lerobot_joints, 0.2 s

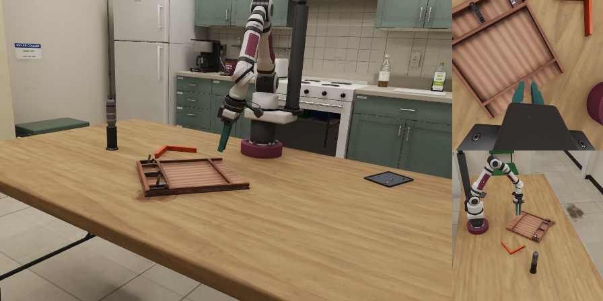R joints -14 29 115 -35 52 92, 338 24 96, -4 -28 -96, -96 -25 11, 14. Camera 1334 661 406, -82 -51 -26, -54 84 5
{"j1.pos": -14.5, "j2.pos": 28.7, "j3.pos": 115.4, "j4.pos": -34.7, "j5.pos": 51.8, "j6.pos": 92.1, "grip.pos": 18}

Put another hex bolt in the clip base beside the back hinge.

{"j1.pos": -22.1, "j2.pos": 27.6, "j3.pos": 117.6, "j4.pos": -32.0, "j5.pos": 52.6, "j6.pos": 93.0, "grip.pos": 18}
